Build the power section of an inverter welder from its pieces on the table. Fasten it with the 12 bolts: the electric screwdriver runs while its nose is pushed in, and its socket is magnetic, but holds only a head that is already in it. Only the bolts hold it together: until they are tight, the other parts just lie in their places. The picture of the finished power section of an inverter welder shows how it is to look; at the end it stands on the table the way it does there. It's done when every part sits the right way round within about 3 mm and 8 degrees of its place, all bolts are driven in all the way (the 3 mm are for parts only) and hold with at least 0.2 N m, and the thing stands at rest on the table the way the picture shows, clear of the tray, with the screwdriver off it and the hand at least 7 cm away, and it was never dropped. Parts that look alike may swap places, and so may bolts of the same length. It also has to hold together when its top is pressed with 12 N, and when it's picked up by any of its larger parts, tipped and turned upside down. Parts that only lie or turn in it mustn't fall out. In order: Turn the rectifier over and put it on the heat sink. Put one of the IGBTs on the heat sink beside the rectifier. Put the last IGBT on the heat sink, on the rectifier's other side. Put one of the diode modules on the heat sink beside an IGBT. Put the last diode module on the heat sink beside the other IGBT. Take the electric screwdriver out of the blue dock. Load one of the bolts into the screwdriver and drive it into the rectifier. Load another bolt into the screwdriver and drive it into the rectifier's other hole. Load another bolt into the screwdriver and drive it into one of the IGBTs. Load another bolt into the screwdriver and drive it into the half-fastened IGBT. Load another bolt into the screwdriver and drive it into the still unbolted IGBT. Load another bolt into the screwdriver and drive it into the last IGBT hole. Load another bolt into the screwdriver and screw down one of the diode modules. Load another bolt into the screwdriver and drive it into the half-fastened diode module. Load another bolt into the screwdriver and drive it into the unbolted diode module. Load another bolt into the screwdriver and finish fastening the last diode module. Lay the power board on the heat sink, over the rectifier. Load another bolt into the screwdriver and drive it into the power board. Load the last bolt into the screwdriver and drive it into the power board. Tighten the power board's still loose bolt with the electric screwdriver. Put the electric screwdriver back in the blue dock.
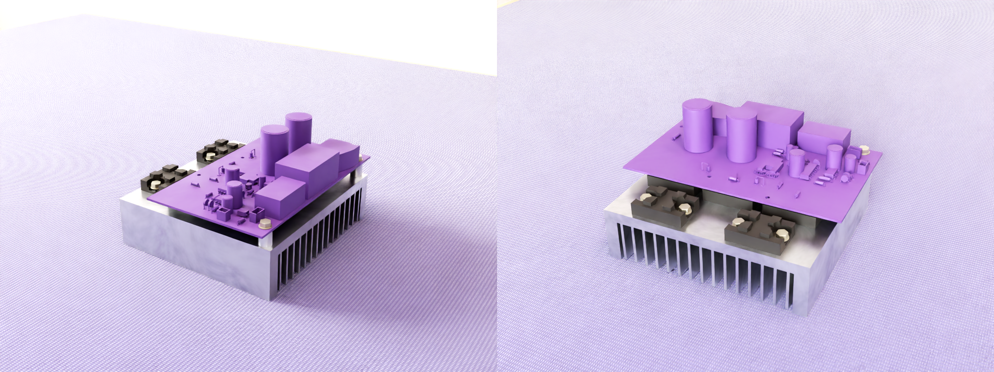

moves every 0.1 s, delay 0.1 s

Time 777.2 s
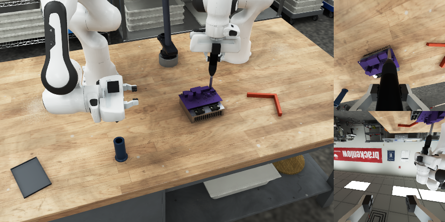C543 R476664447599500514486500599056e419572516 L549679520500599490600500496033e586565616

hold
hold
hold
hold
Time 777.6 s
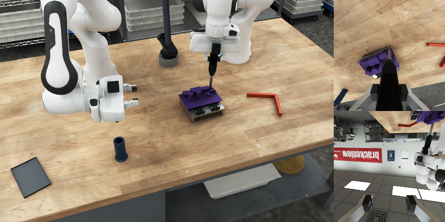C543 R476664447599500514486500599056e419572516 L549679520500599490600500496033e586565616

hold
hold
hold
hold
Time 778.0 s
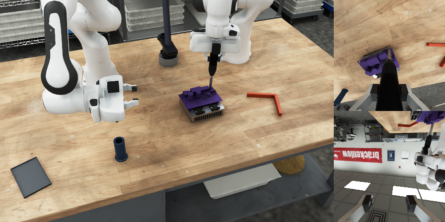C543 R476664447599500514486500599056e419572516 L549679520500599490600500496033e586565616

hold
hold
L500503501
L500502501
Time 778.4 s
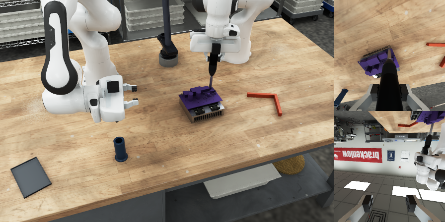C543 R476664447599500514486500599056e419572516 L549679520500599490600500496033e586565616

L500499500
L500495500
L500491500
L500485500
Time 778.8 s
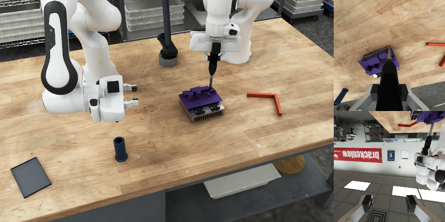C543 R476664447599500514486500599056e419572516 L549678520500599490600500496033e586565618

L498479499
L494479497
L488482495
L482486494
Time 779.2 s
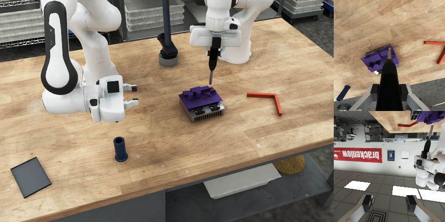C543 R476664447599500514486500599056e419572516 L548671520500599490600500496033e587565622

L474490491
L467494488
L462497486
L460499486
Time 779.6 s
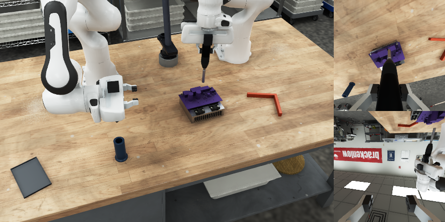C543 R476664447599500514486500599056e419571516 L535667516500600490600499496033e584564614

L462501486
L467503488
L474506490
L481509493
